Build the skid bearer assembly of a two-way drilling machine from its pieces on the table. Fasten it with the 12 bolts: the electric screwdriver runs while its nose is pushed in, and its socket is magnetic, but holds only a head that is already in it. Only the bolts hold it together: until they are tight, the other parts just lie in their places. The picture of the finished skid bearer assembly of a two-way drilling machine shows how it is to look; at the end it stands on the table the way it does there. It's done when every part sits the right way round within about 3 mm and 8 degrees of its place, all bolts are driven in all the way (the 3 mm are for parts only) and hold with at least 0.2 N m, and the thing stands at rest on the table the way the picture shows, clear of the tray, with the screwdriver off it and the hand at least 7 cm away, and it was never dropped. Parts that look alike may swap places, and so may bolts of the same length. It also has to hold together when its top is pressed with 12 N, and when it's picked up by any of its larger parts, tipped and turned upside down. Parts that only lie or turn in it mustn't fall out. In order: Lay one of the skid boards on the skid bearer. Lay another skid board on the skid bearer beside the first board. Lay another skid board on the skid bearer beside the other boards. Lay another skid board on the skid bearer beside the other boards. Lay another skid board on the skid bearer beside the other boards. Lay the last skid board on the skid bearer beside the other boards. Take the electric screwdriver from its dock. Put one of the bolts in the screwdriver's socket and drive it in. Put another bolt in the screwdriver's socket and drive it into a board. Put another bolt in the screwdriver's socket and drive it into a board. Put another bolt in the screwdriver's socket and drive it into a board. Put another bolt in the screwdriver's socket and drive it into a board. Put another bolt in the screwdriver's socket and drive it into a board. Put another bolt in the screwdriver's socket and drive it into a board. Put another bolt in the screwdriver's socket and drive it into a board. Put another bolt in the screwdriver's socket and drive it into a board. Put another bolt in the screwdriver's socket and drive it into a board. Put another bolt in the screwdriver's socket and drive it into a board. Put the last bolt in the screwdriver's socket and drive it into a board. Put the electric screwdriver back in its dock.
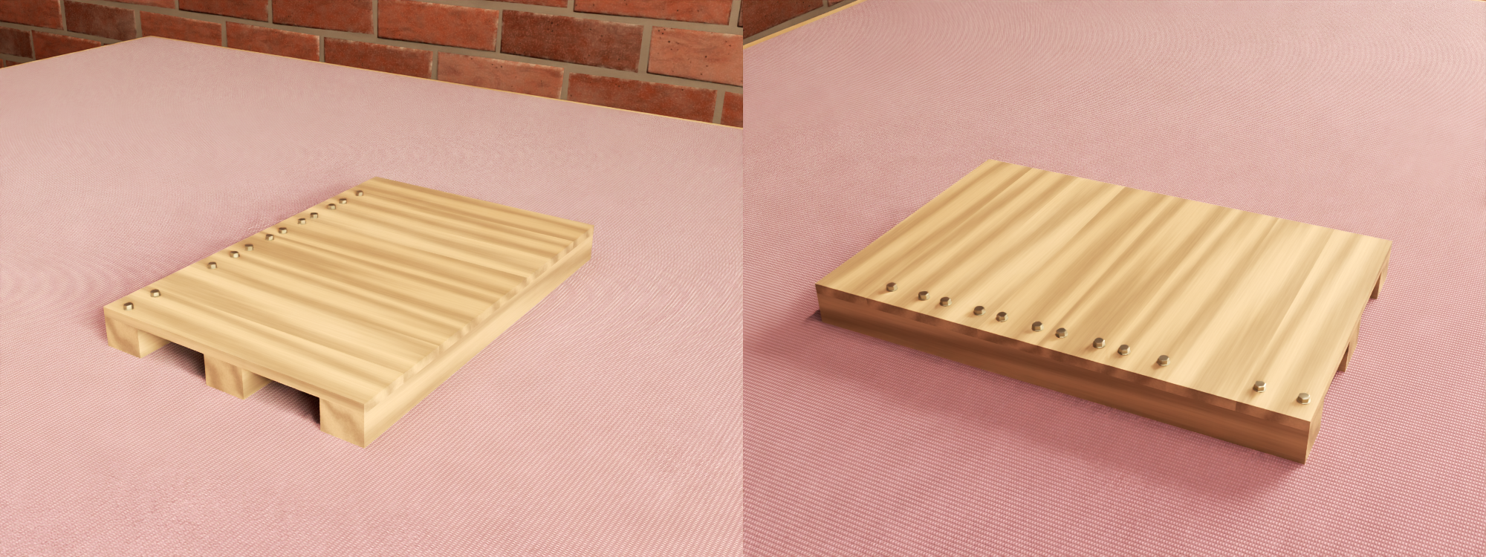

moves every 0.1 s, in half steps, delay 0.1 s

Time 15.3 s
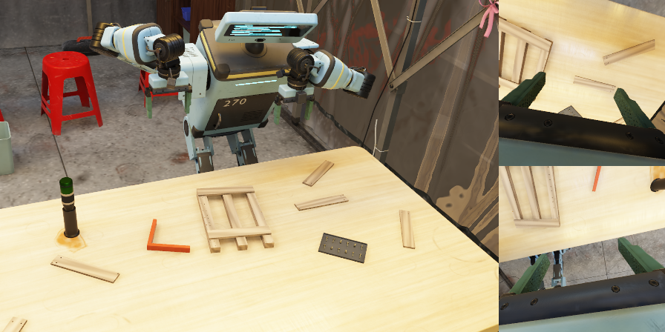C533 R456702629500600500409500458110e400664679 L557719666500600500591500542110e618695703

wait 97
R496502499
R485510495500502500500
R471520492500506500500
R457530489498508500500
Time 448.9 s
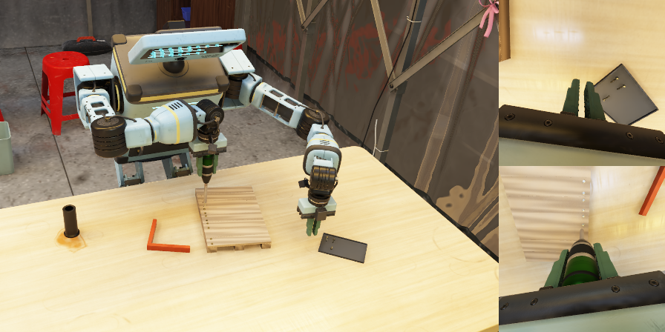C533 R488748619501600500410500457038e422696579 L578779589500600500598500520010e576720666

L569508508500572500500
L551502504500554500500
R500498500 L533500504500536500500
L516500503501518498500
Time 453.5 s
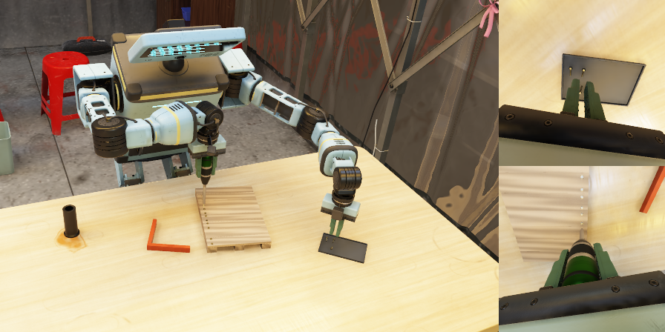C533 R488750620500600500409500458038e423697579 L595779591500600500592500461010e576719666

R503498499
hold
R500498500
R497500501
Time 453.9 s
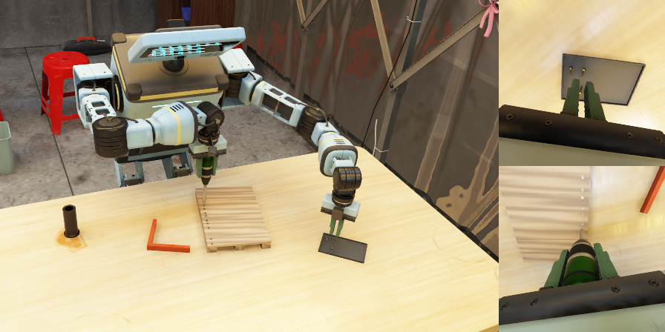C533 R488750620499600500409499458038e423697579 L595779591500600500592500461010e576719666

hold
hold
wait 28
L500502500
R499502502 L500508500
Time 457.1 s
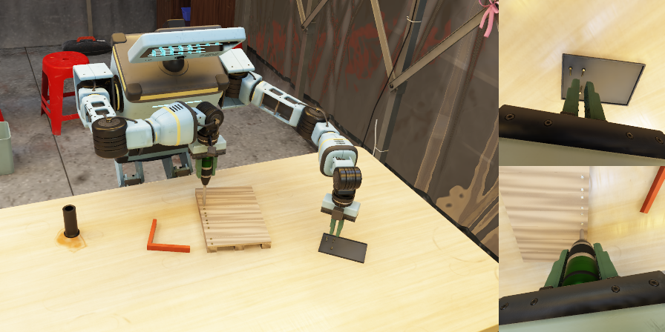C533 R488751620500600500409500458038e422697579 L595779591500600500592500461010e576719666

R499504502 L500518500500498500500
R500504500 L500530500
R500504500 L499536502499498502500
R500506500 L499534502499498502500
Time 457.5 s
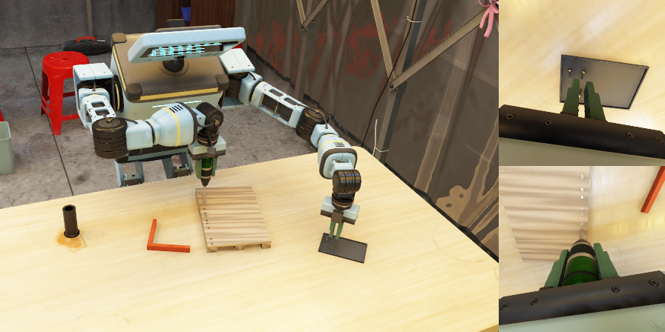C533 R488752620500600500409500458038e422697579 L595783591500600500592500462010e575721665

R500506500 L500524500498498499500
R500508500 L500516500
R498510499 L500508500
hold
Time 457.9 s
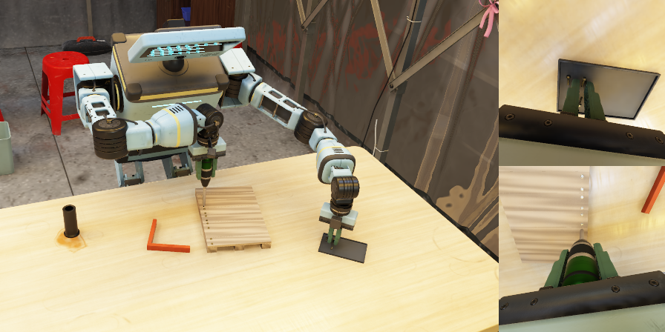C533 R488752620500600500409500458038e423698579 L595789592500600500593500463010e574723665

hold
R500506500 L500504500500500500490
hold
R502508501
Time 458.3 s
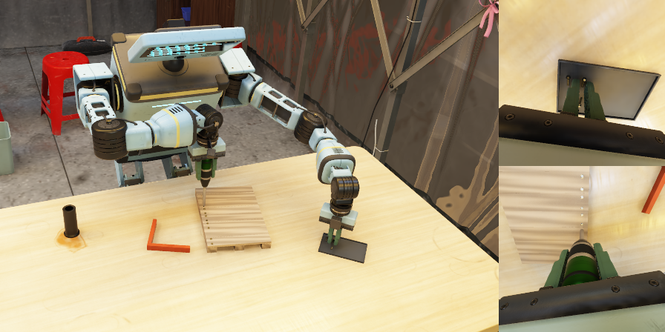C533 R488753620500600500409500458038e422698579 L595789592500600499593500463004e574723665

hold
hold
hold
hold
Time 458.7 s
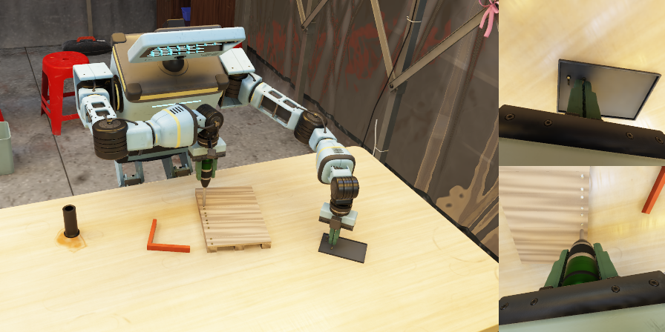C533 R488753620500600500409499458038e423698579 L595789592500600499593500463002e574723665

hold
hold
hold
hold
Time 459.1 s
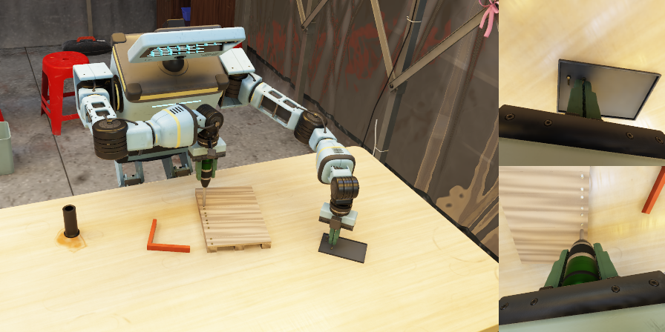C533 R488753620500600500409500458038e423698579 L595789592500600499593500463002e574723665

hold
hold
hold
hold
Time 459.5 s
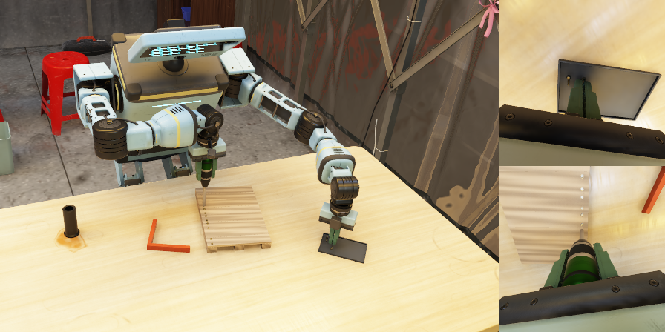C533 R488753620500600500409500458038e423698579 L595789592500600499593500463002e574723665

L502498501
R500508500 L502492501
L495480497500492500500
L480472495500480500500
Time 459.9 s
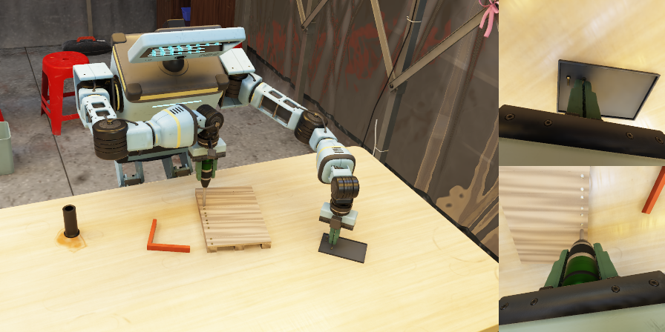C533 R488753620499600500409499458038e423698579 L595788592500600499593500464002e575723666

R500506500 L460470492500462500500
R500508500 L439476489502442501500e506492501
Re498502499 L418484486501426507500
L406492485499416513500
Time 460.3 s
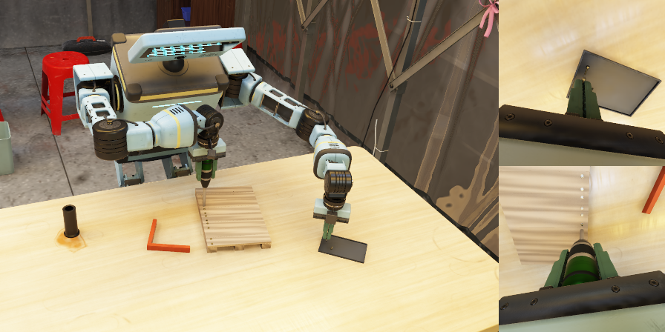C533 R488754620500600500409499458038e423699579 L585782590500600500600500497002e576721666

L398494481498412523500
R500510500 L396504482499412535500
L396494478499412546500
L395494480502414554500
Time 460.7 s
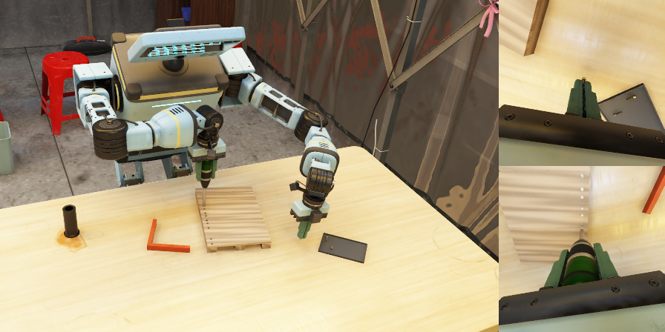C533 R488754620500600500409500458038e423698579 L565781586485599495584515552002e575724666

L398492481505418560500
R500508500 L399490480512422565500e501540521
L401488480519426568500
L400488482527432570500
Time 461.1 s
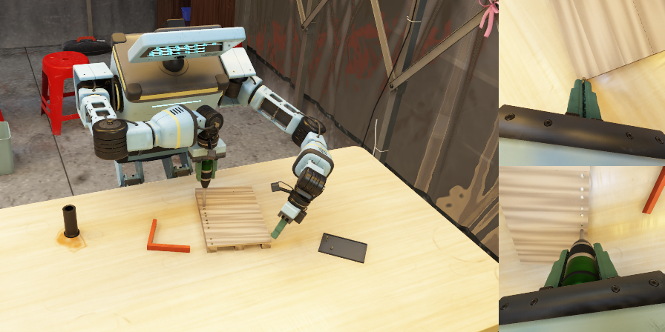C533 R488754620500600500409499458038e423699579 L540779582449583478518536592002e574735671

L406484483530440569500
L418488482529450562500
L436488486523462550500
L458492491517476534500
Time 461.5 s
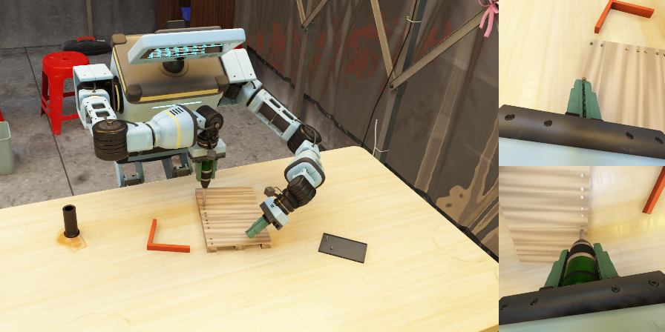C533 R488754620500600500409500458038e423699579 L521776578426558467466511594002e571744673

L478496494510488520500
hold
L498500499
hold
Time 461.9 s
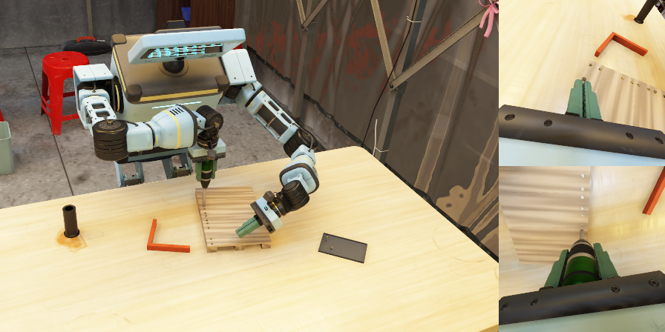C533 R488754620500600500410500457038e423699579 L516775577422550464458500591002e569746673

hold
hold
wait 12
R500502500
R496498498502500496500
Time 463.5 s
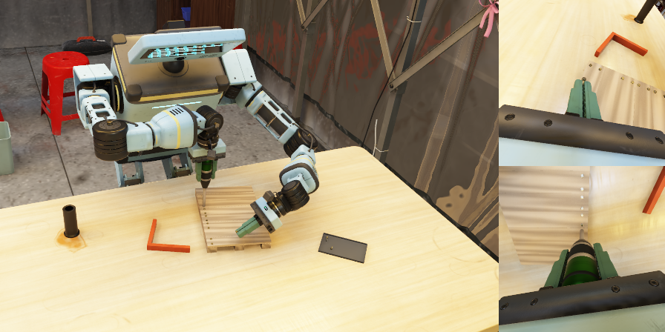C533 R488754620500600500409500458038e423699579 L516775577422551464458500591002e570746673

R489496495505500489500
R482498492508500482500
R476500489514500475500
R472502489513500471500e409526478
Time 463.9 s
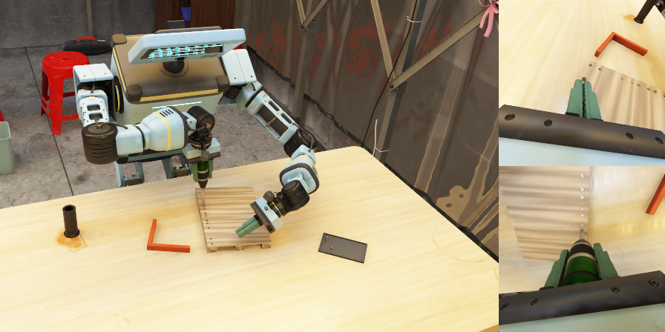C533 R485753619510599504410511458038e416701577 L516775577422551464458500591002e570746673

R470504488513500471500 Le504496502
R473504487514500474500
R480500491511500481500
R487494494505500489500
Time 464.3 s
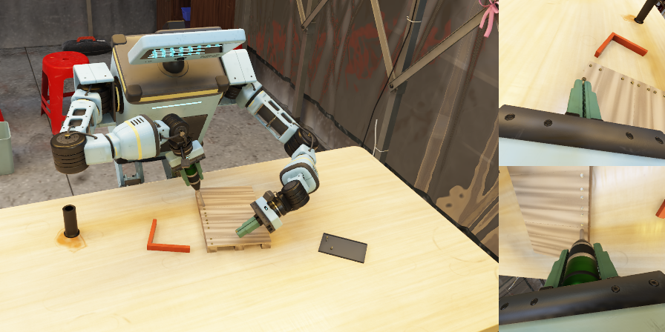C533 R479755616531594514415534460038e396708573 L516775577422551464458500591002e570746673

R494490499503500495500
R497490501
R498496499
hold
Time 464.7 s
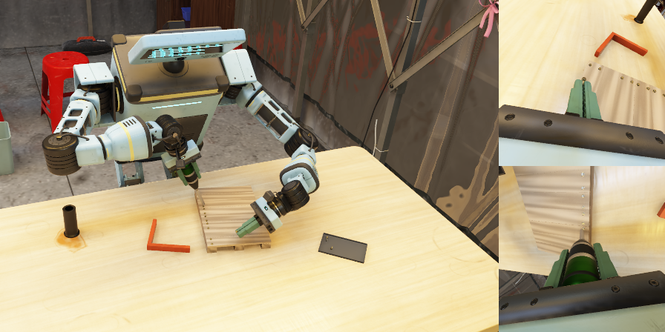C533 R478753616534593516416537461038e390709573 L516775577422551464458500591002e570746673

hold
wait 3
R501494498
R502488496
R509480486
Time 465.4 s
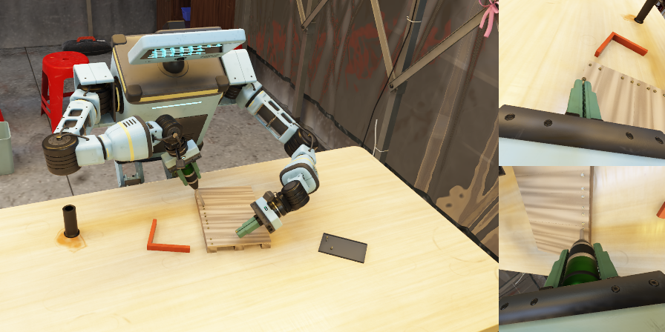C533 R478753615534593516416537461038e390709573 L516775577422551464458500591002e570746673

R517474473
R528472454
R539472434
R546474424
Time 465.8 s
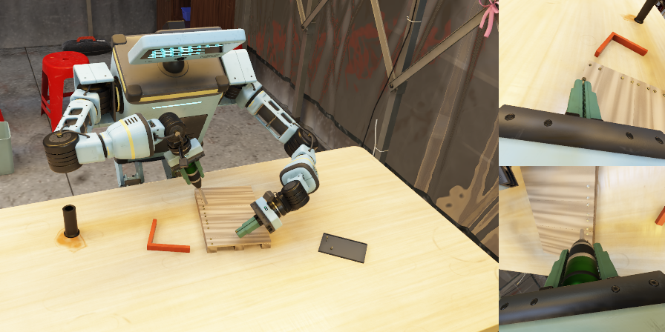C533 R481748609534593516416537461038e391707573 L516775577422551464458500591002e570746673

R551478420e530488501
R551478418
R549476419
R547478423
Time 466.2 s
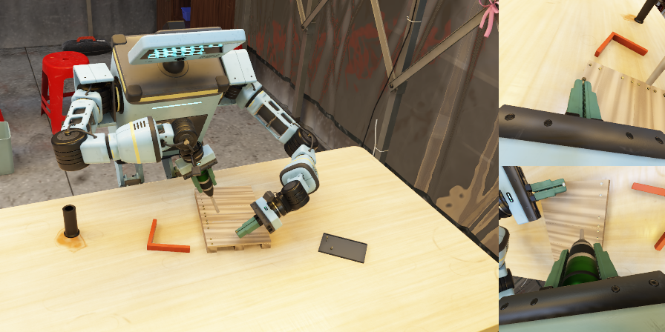C533 R493743590533593516416537461038e400705573 L516775577422551464458500591002e570746673

R544482424e543488507
R537490434
R529498447
R519506465
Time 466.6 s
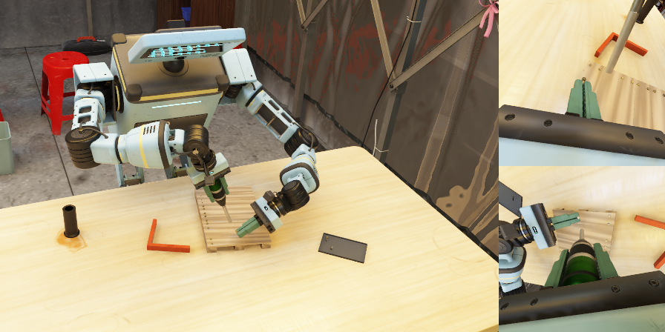C533 R501740576534593516416537461038e407703574 L516774577422550464458500591002e570745673

R510506483
R503504495
hold
hold
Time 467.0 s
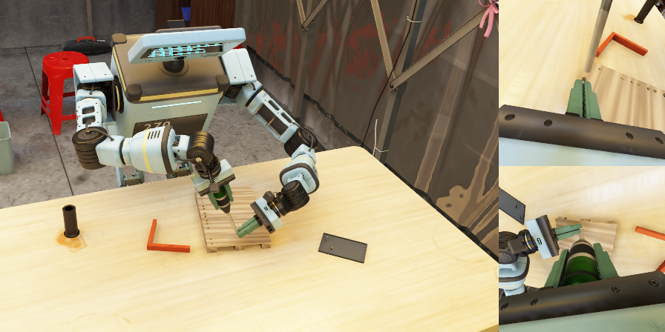C533 R504742571534593516416537461038e411704575 L516775577422551464458500591002e570745673

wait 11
R502500501
R505504503
R506508505
R505508504
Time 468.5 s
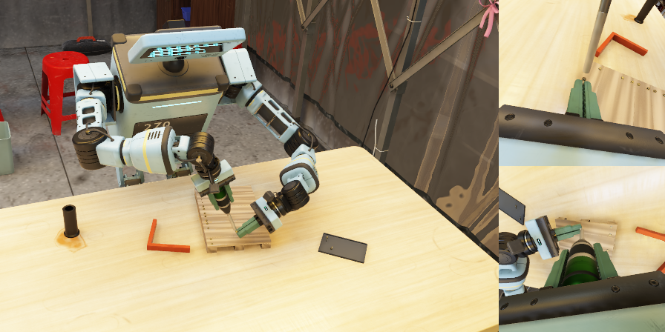C533 R505742571534593516416537461038e411704575 L516775577422551464458500591002e570745673

R503506504
R502506501
R502504501
R499500502
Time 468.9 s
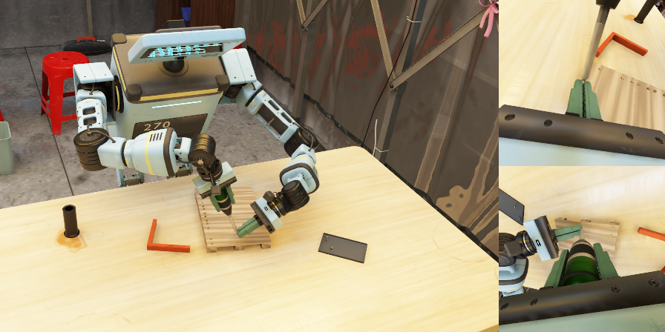C533 R505744572534593516416537461038e412705575 L516775577422551464458500591002e570745673

R498498504
R501498503
R503498499
R502496496 L502500501500498500500
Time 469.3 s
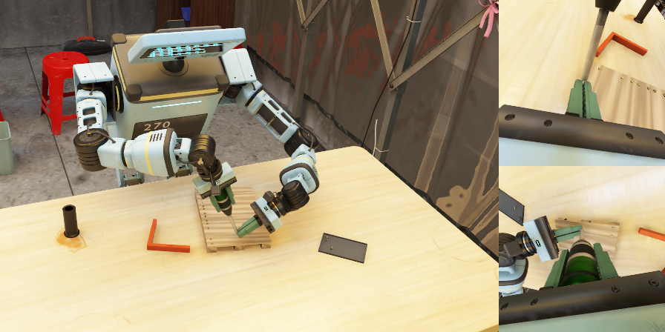C533 R506744572534593515416537461038e412706575 L516775577422551464458500591002e570745673

R499498497
R496500500
R496500500491480496500
R500498500477442492500e502498501
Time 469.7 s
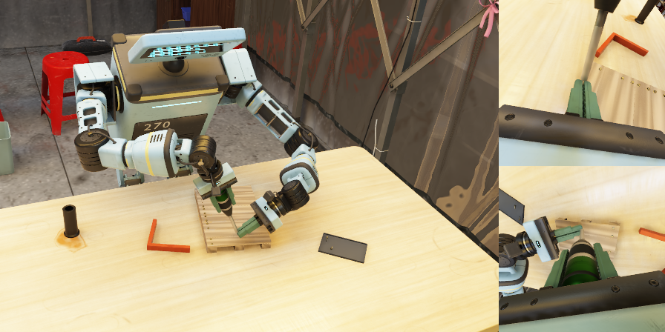C533 R506745572534593516416538461038e412706575 L516775577422550463457500590002e570745674

R502498501468414487500
R502498501465408486500
R499500502465406486500e500502500
R500498500466406484500
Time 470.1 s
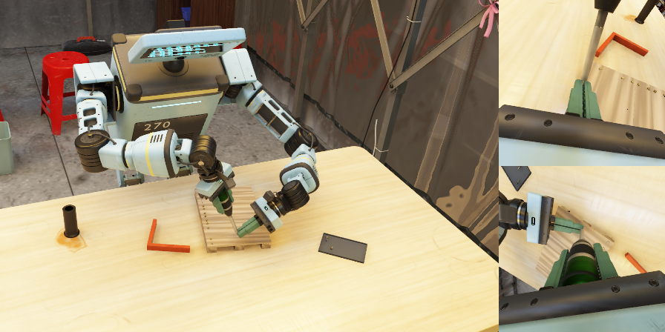C533 R506745572534593516454531417038e412707575 L516775577422551463457500590002e570746674

R500498500473426487500
R500498500487464494500
hold
hold
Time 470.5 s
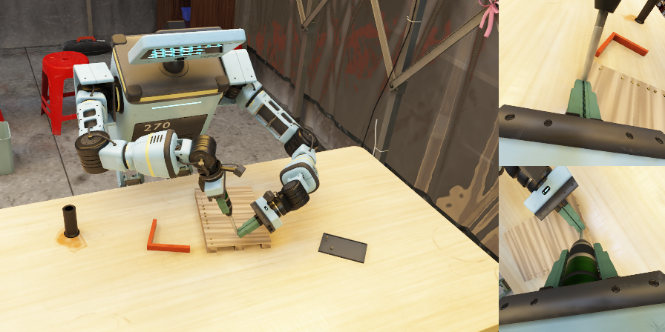C533 R506745572534593516504515401038e412708575 L516775577422551463457500590002e570746674

hold
hold
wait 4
L500500500500500500515
hold
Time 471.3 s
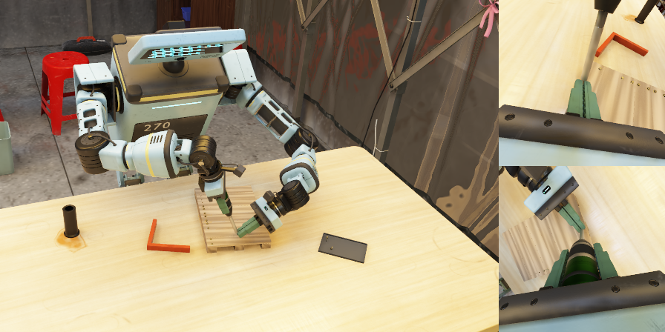C533 R506745572534593516504516401038e412708575 L516775577422551463457500590003e570746674

hold
hold
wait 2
R499494502 L502500501
R496490505500502500500 L509496504
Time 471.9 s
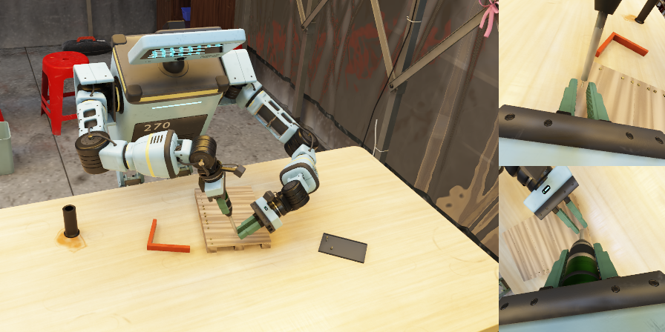C533 R506745572533593516504516401038e412708575 L516775577422551463457500591017e570746674

R490488511501508503500 L521494507504498497500
R485488528503518508500e490480498 L540496510511496492500
R479490550504530515500 L559498510519492487500
R473494571506542520500 L583502512526486481500
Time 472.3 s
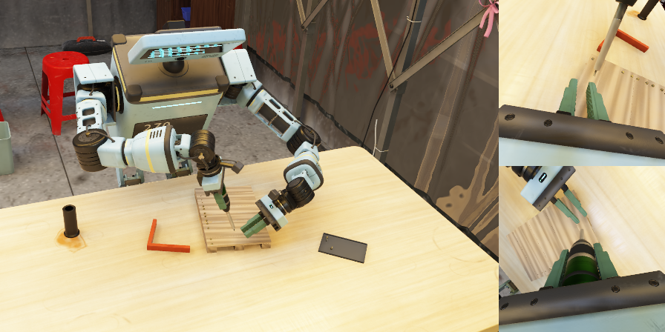C533 R503743578530595513489517402038e411704575 L525774579426558465454495589017e573742675

R470500588507552523500 L595508513533484476500
R468504598507558523500 L605510511538480471500
R465506599504560524500e517472506 L606510510536478470493
R463506598502562523500 L609510511535476468500
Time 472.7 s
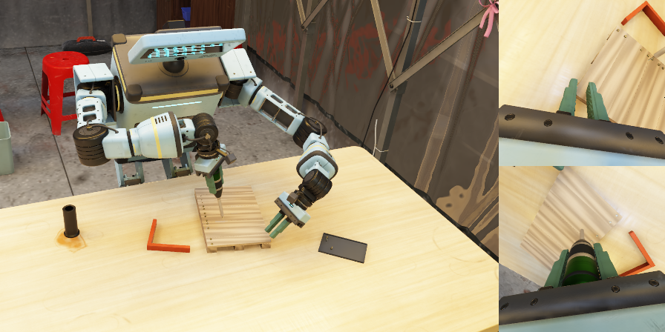C533 R496744598517598507448515416038e412700576 L547776581444579473440484578009e577732673

R466504597501562522500 L609510511533474467500e506452478
R470508592500558520500 L608508510531474466500
R475510583499552517500e541478517 L605506511529472465500
R479512565499540513500 L602508512526472463500
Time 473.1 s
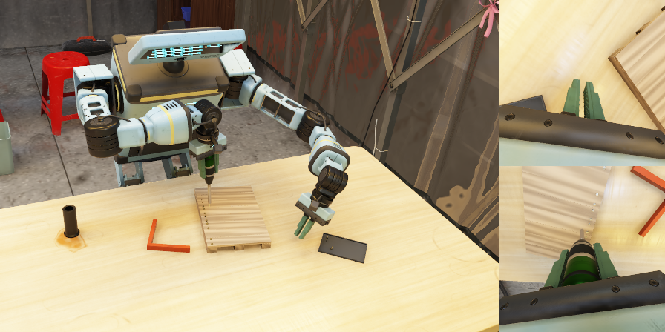C533 R489746618504600501416504446038e420695579 L571778584470594486422484560009e577723668

R486512544498526508500 L599508511523472464500
R492512523500514504500 L588510510521474468500
R497506507499506502500 L572502507514480474500
L551502504509486480500
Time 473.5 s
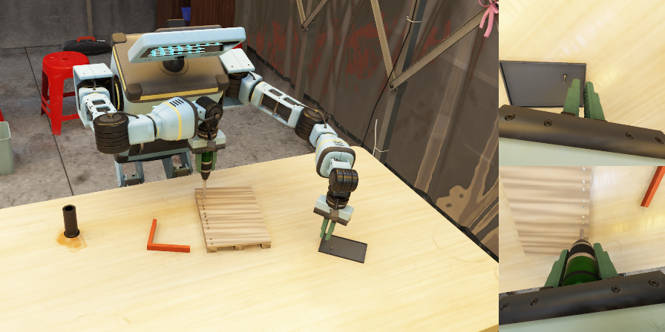C533 R487749624500600500409500458038e424694580 L590779586494600497409496542009e573718662

L532502502506492487500
L513500501
L502500501501500498500
L500500500
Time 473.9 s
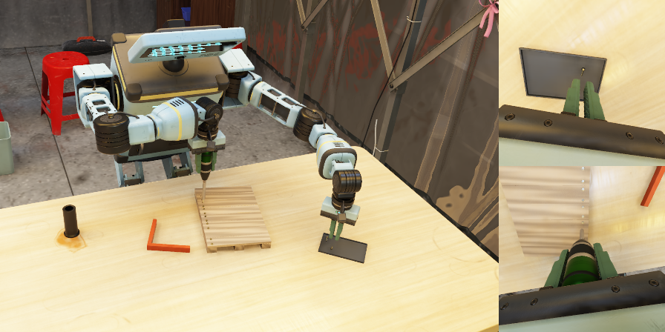C533 R487749624500600500409500458038e424694580 L594779587500600500408500539009e572718661

hold
hold
hold
hold
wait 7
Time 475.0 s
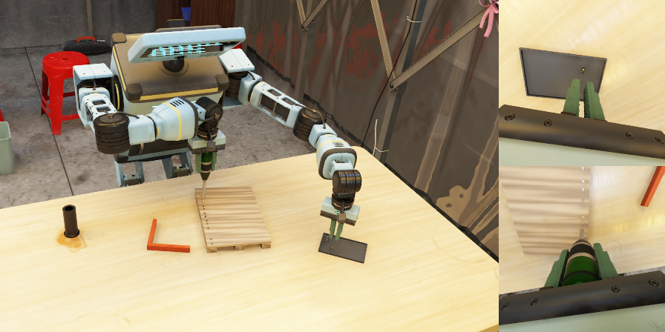C533 R487749624500600500409500458038e424694580 L594779586500600500408500539009e572718660

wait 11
R495500506
R490500511
R494502508
hold
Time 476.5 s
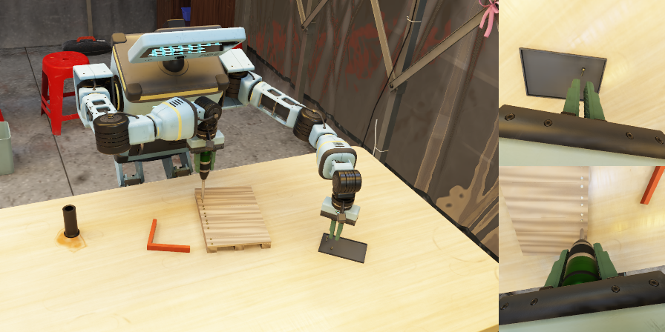C533 R486749626500600499409500458038e424694580 L594779587500600500408500539009e572718660

R500502500
R500504500
hold
R499502502
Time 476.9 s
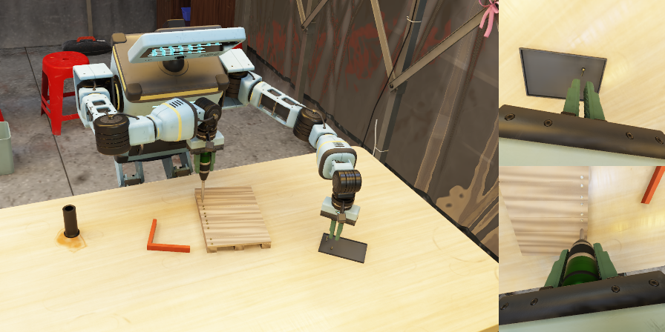C533 R486750626500600500409500458038e424695580 L594779586500600500408500539009e572718660

hold
hold
R500498500
hold
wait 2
